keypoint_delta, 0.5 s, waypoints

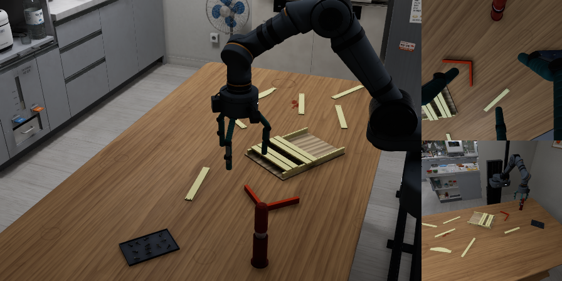R 63 705 1163, 0 100 0, -39 0 -92, 128. Base. Camera 945, -1 49 87, 100 2 0

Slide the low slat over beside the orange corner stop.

R500577500500500501499500501
